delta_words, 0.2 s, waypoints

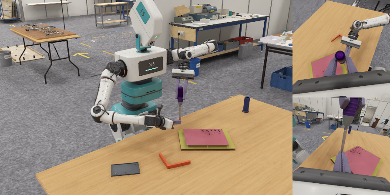R 181 812 1566, 67 36 65, 69 0 -72, 1. L 188 650 1568, -16 82 -55, -96 0 28, 32. Base. Camera 925, -1 38 92, 100 2 0

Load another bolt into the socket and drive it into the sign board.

R right 0 tipaway 0 close 1 L right 2 up 1 ccw 21 close 31 B500500500
